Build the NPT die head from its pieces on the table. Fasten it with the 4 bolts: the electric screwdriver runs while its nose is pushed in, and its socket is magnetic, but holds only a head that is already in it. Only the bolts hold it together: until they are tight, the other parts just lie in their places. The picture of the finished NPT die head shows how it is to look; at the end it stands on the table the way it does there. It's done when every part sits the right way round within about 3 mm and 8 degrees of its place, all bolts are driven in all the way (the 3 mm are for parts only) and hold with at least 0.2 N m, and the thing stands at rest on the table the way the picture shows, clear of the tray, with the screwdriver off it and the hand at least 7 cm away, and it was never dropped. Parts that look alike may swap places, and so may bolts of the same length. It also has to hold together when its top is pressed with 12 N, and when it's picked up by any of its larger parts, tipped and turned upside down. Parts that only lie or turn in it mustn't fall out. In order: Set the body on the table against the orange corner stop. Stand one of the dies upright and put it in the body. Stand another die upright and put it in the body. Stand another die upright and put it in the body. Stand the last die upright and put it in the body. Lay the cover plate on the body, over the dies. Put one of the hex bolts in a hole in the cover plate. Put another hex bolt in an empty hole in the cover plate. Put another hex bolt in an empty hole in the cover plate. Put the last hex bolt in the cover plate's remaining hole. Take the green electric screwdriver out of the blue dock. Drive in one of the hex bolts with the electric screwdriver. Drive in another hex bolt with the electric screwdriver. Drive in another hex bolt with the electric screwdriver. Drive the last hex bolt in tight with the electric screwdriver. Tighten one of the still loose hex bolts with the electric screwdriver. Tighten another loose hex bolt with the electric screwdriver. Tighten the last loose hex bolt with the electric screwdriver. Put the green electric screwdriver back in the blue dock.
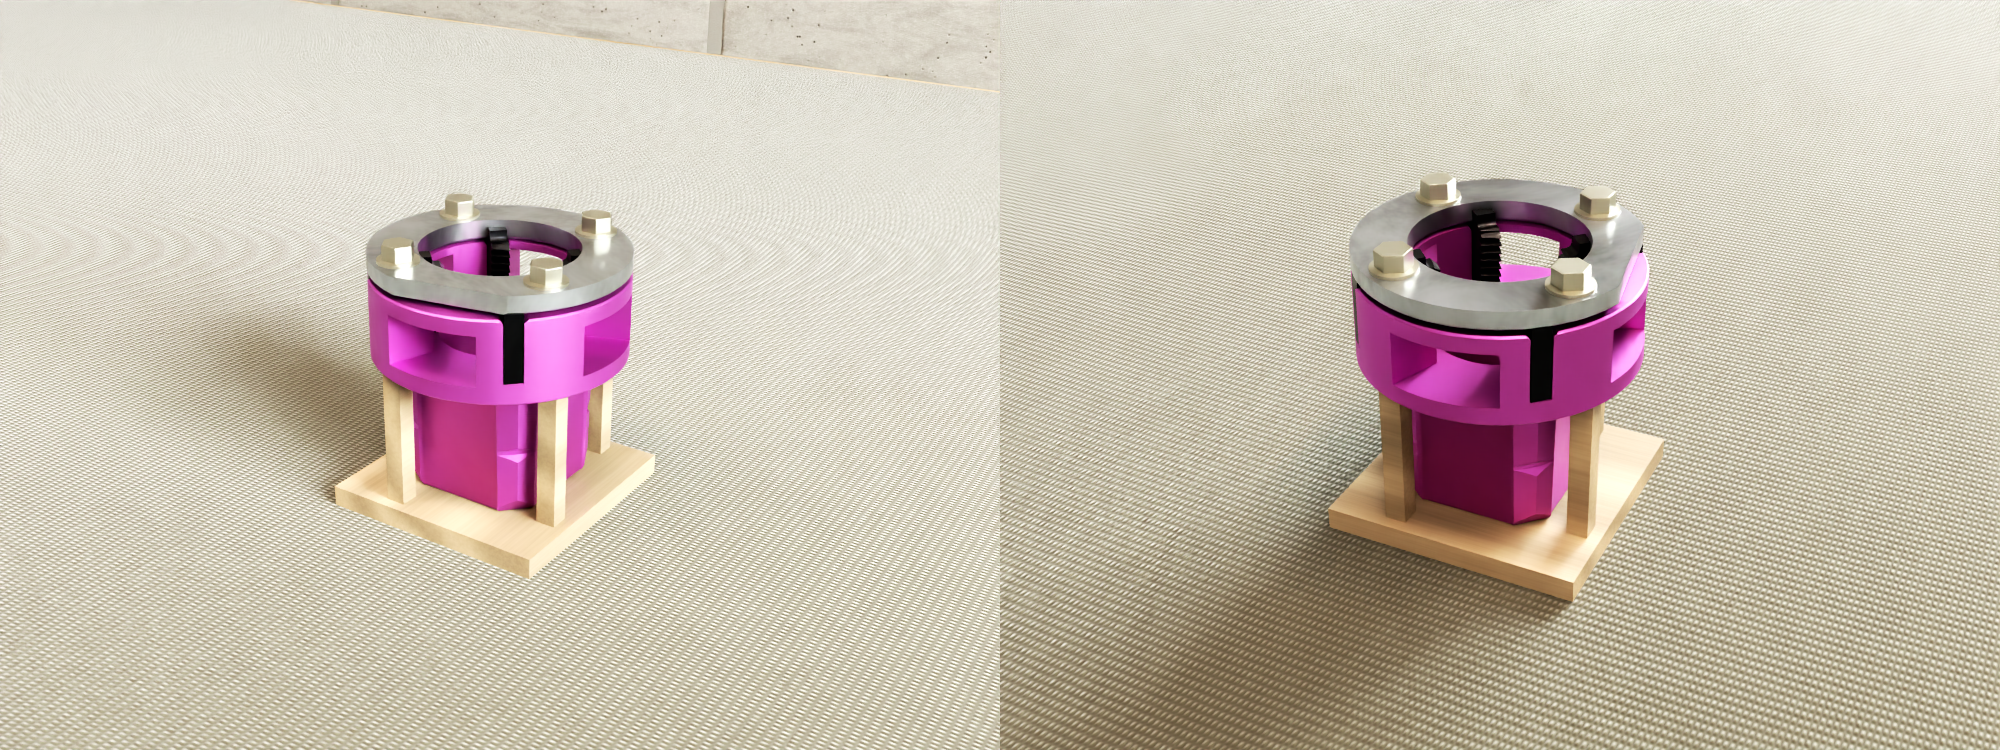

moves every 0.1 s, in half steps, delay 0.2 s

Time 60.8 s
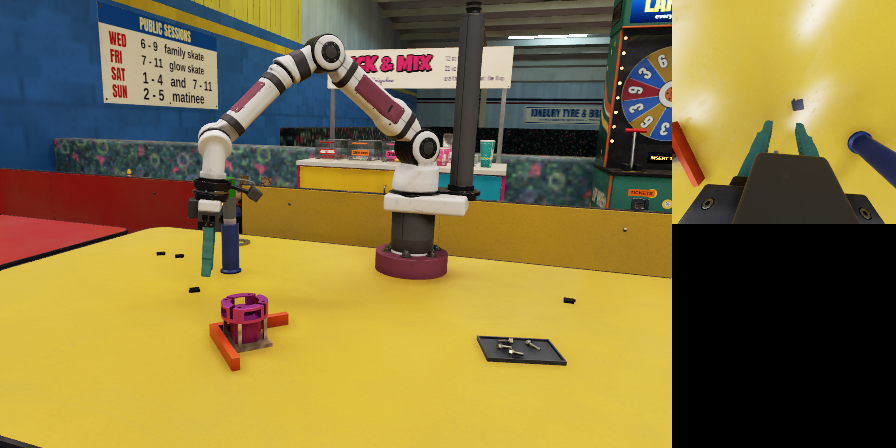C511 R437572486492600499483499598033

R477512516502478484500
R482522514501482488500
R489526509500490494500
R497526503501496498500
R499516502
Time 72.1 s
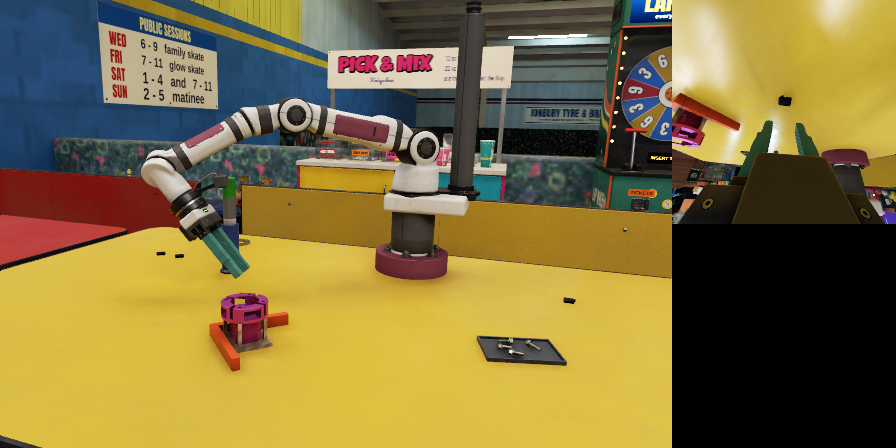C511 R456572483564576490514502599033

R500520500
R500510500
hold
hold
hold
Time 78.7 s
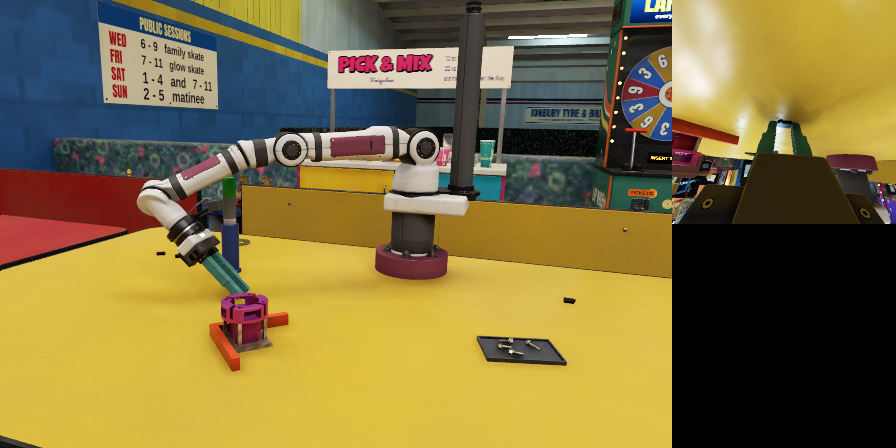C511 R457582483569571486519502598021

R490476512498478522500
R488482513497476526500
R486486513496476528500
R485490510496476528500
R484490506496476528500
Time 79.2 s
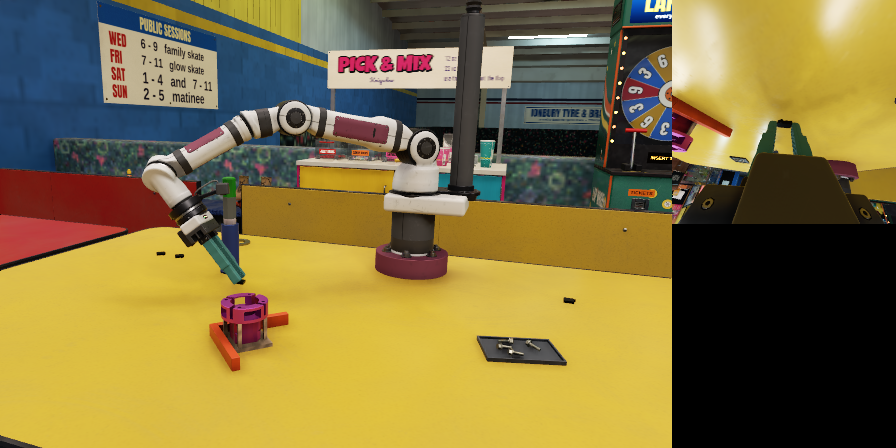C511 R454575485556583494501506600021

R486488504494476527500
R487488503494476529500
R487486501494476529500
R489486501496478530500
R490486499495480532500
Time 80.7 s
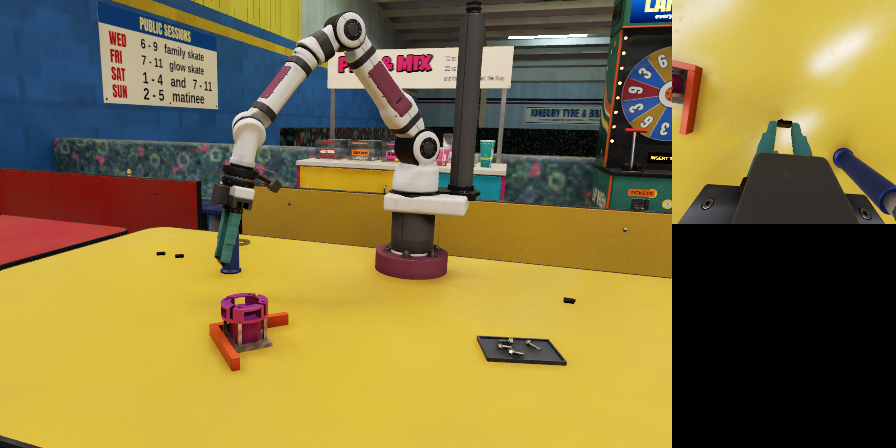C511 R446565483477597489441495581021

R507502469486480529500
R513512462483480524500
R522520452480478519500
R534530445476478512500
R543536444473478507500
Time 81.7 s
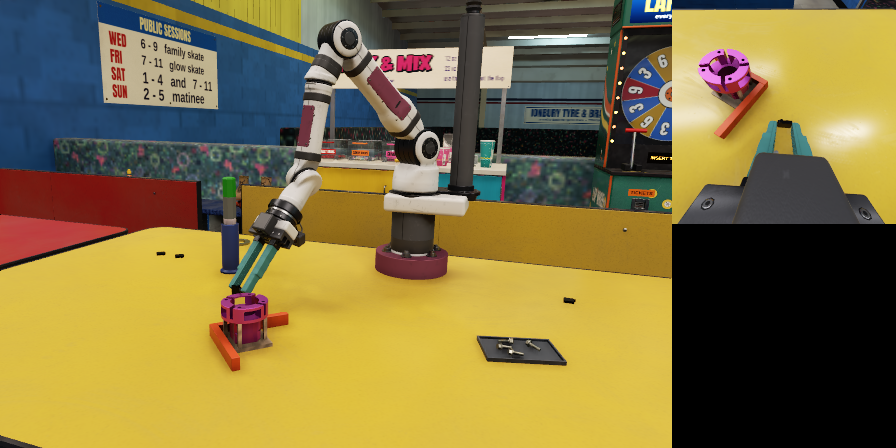C511 R459574461459572444418497557021

R502514501
R500506500
R500502500500500500514
R500500500500500500510
hold
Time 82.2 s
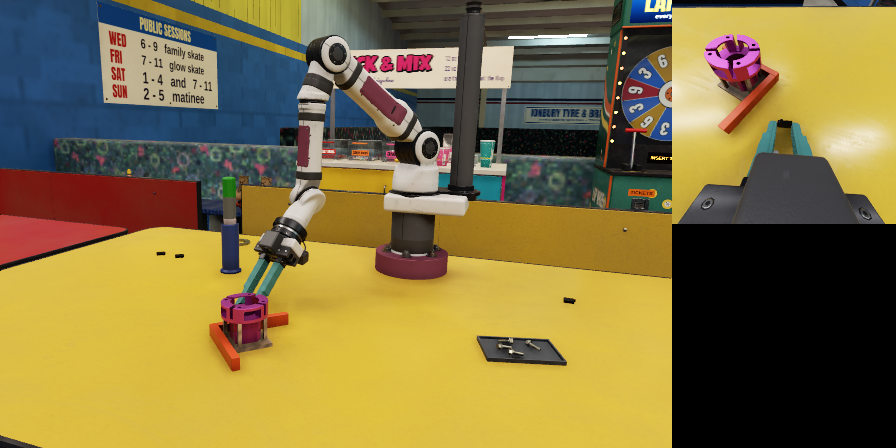C511 R462581460461570440416499555021

hold
hold
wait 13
R501492502
R506474510501502498500
R504462516502508492503
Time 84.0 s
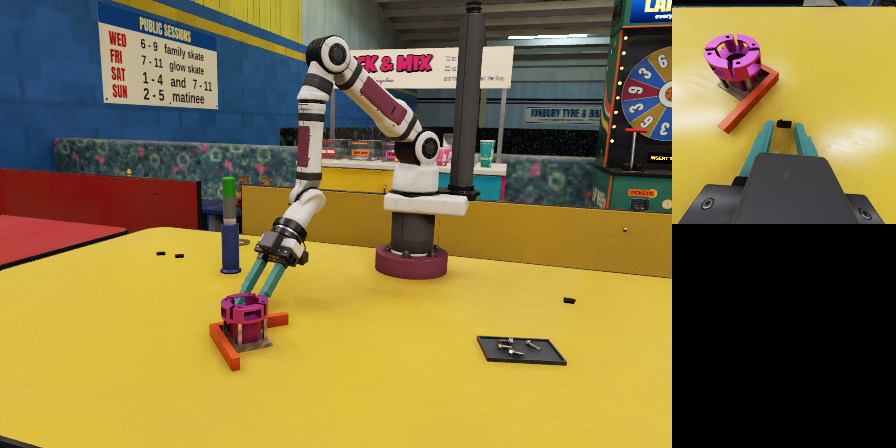C511 R462581460461570441416499555031

R495462517504518485500
R485466517505524481496
R480472513507528481500
R478482512507532481491
R476490510507534481500
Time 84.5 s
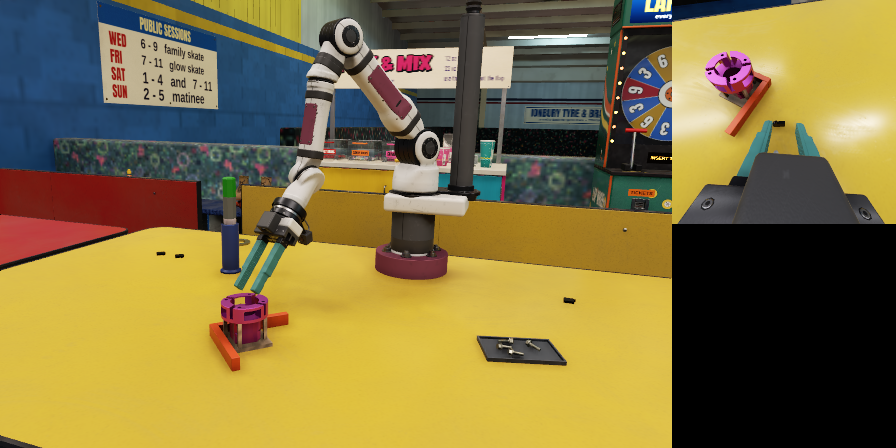C511 R461572464461575447423506564034

R476494510507532483500
R478496511506532485500
R481496509506534485497
R484496506504534485507
R486496504504532485500
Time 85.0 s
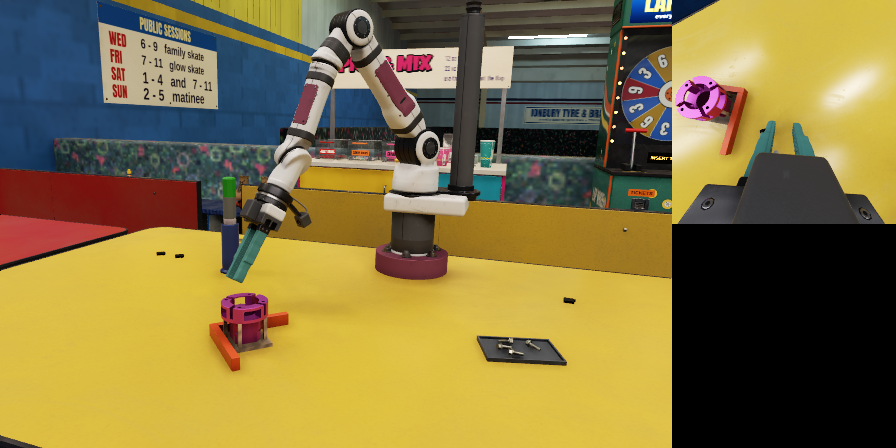C511 R454569467461585464448512585025

R491496504504532485500
R495496503502534484496
R498496501502534484500
R501496496503532482495
R506496493503532482500
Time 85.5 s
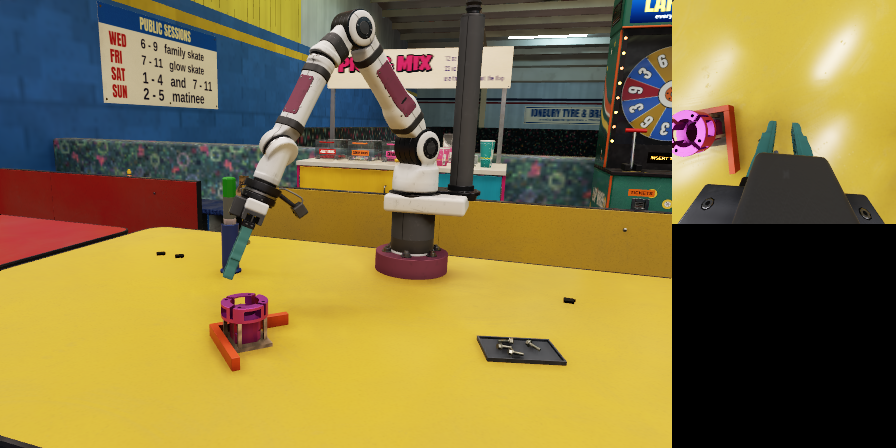C511 R452568468466592479479514597022

R511496491501532482500
R513496489501532482500
R516498488501532482500
R516498486501532482500
R517502484503530482500
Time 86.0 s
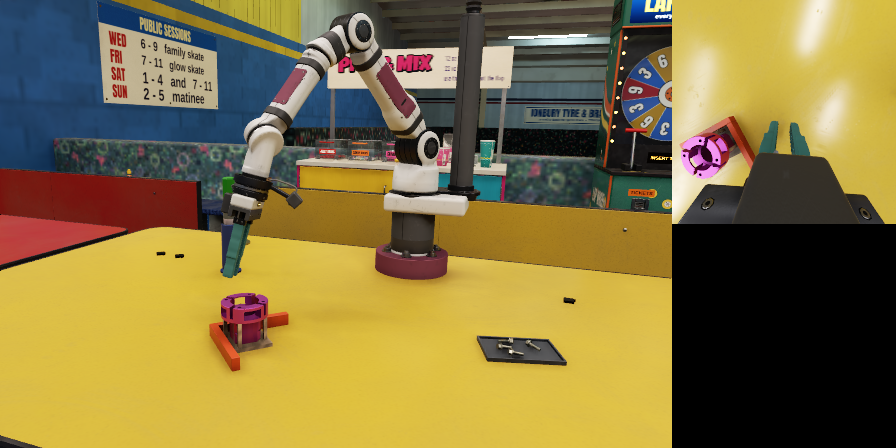C511 R454567466478597490513513598017

R518510480503530482500
R518516480503530482500
R516520482502528484500
R513524485503524488500
R509528490502516492500
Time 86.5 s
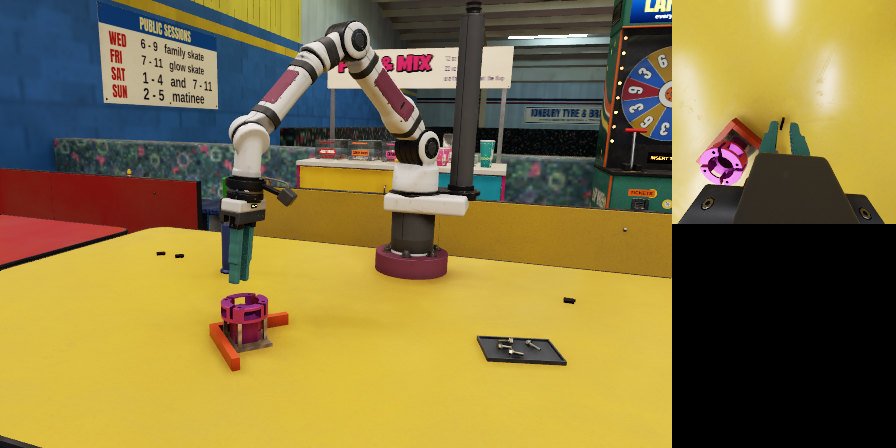C511 R458569462493600497543505590017

R505524495
R503512497498502499500
hold
hold
hold
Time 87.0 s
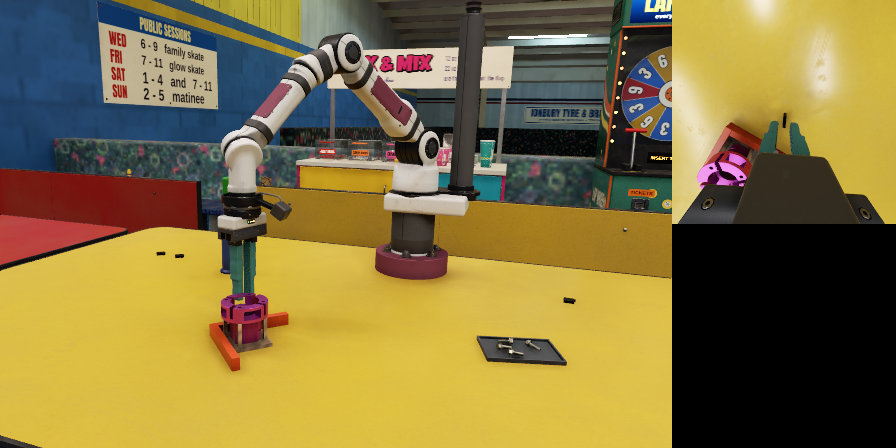C511 R461575459500600499555501584017

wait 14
R499502502
R499512502
R499520502502498501500
R499518502
R499512502500498500500
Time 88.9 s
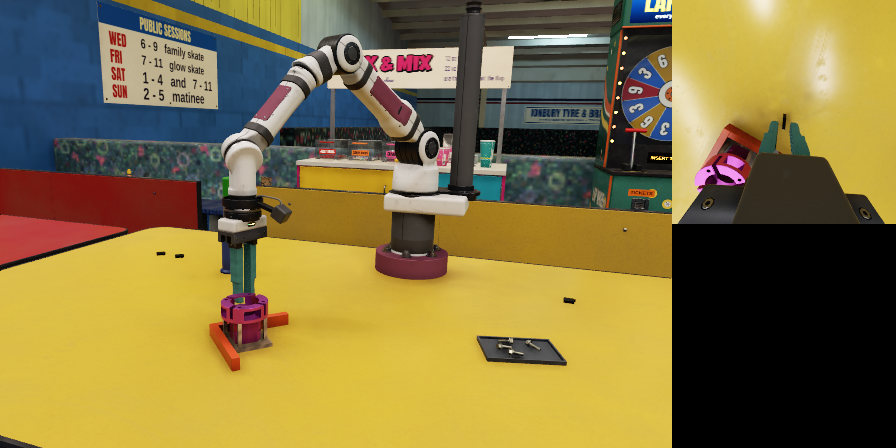C511 R461577460499600499554501584017

hold
hold
R500500500500500500493
hold
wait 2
R500500500500500500497
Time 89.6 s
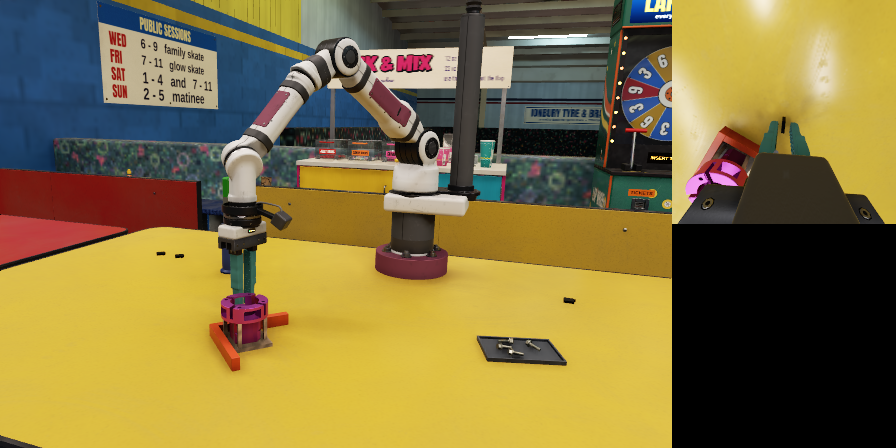C511 R461579460499600500553501585011

hold
R500500500500500500497
hold
hold
hold
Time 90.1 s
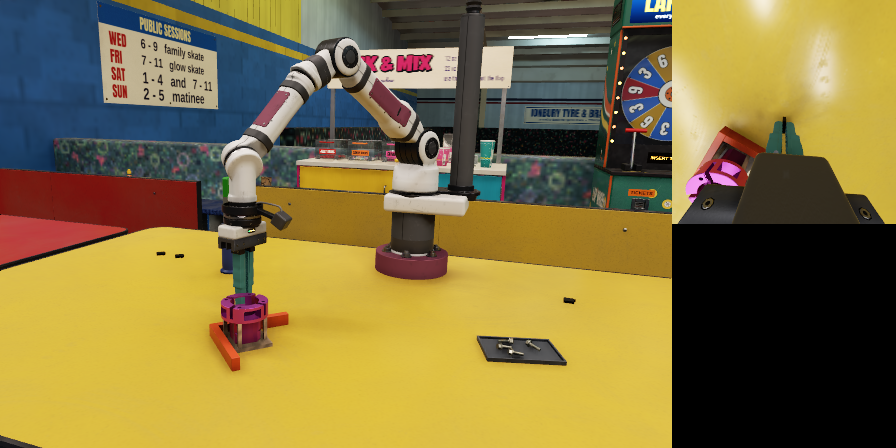C511 R461579460499600500553501585005

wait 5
R500496500
R501480498
R498462493500498500500
R494448476500492500500
R494444457500486500500
R493448438500482500500
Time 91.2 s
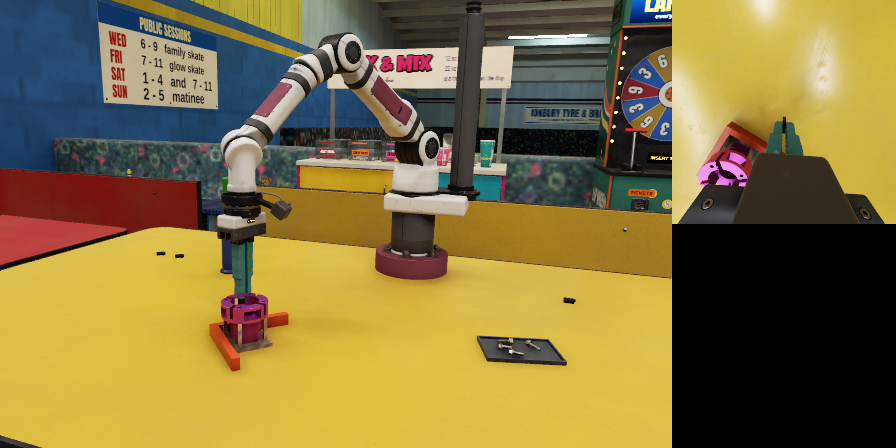C511 R460573459499600499552501585004

R495454424500478500500
R501464421500476500500
R507474429498478499500
R506492450498486499500
R504508472498492499500
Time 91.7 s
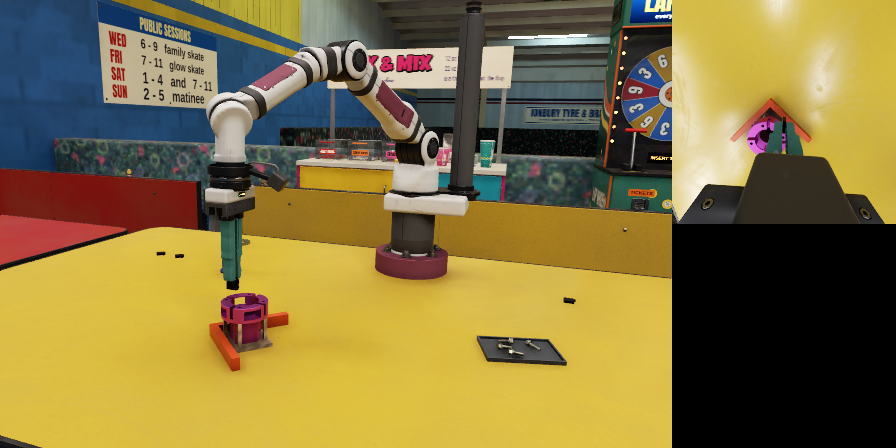C511 R460560440499600500535500594004

R501510488
hold
hold
hold
hold
hold
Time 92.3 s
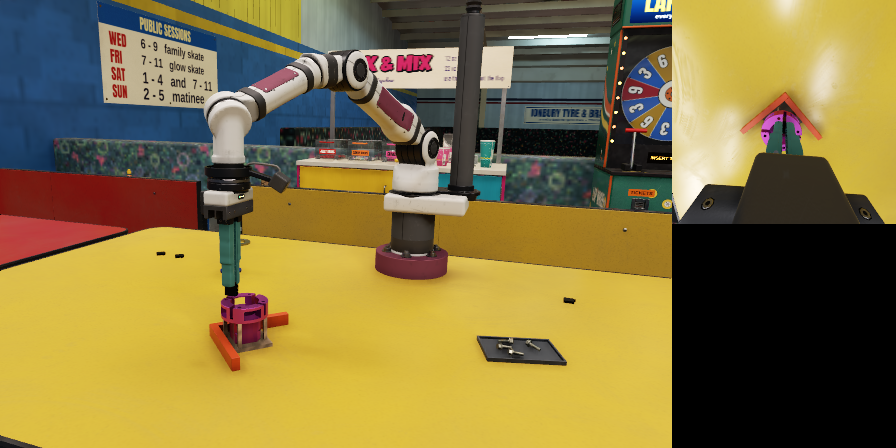C511 R460561435500600499530501595004

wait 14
R500504500
R500508500
R500512500
R500514500
R499516502
R499516502
R500512500
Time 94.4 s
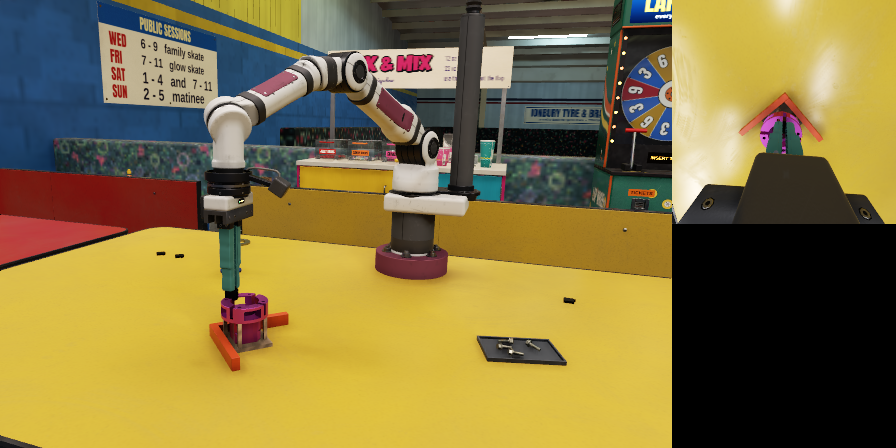C511 R460563435500600499530501595005

R500508500
R500504500
R500502500
R500502500
hold
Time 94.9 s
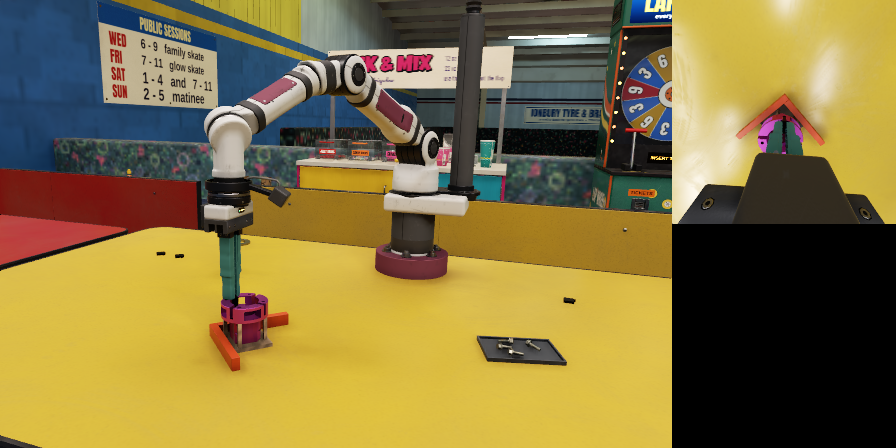C511 R460566435500600499530501595004

hold
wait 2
R500500500500500500514
R500500500500500500509
hold
hold
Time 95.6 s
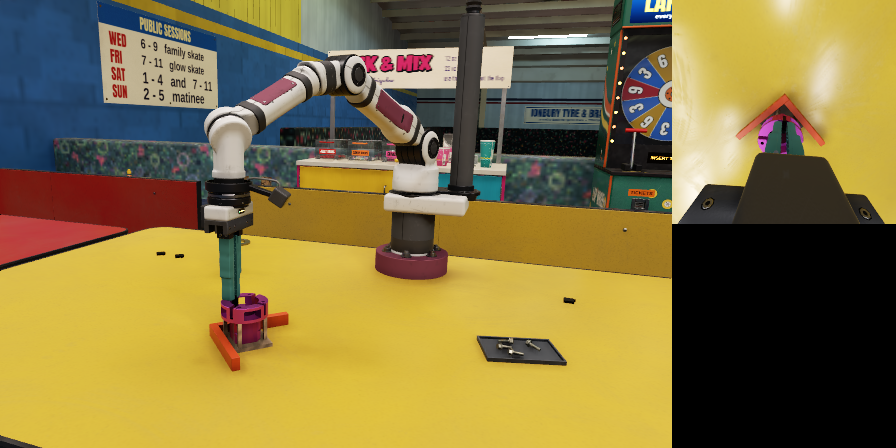C511 R460566435500600499530501595014

hold
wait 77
R498496501
R492482508499502502500
R482470520501506502503
R463476542505512504500
